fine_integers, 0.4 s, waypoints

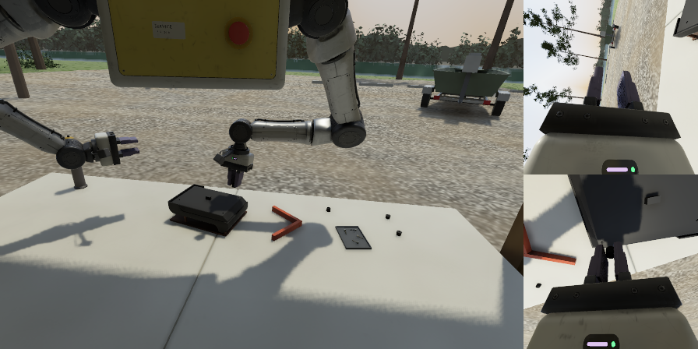R 252 -74 886, -8 13 -99, 48 88 8, 13. L 317 250 995, 43 -91 0, 0 0 -100, 26. Base. Camera -604 -33 1287, 91 -14 -40, -14 -99 3
25178,-7391,88558,-7368,-29345,-1650,1350,31656,25036,99529,-4446,19747,-19836,2567,0,0,0

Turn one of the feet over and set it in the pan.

24453,-8740,85663,-6726,-30447,-22,0,31676,25055,99532,-4467,19746,-19826,2567,12,-6,3
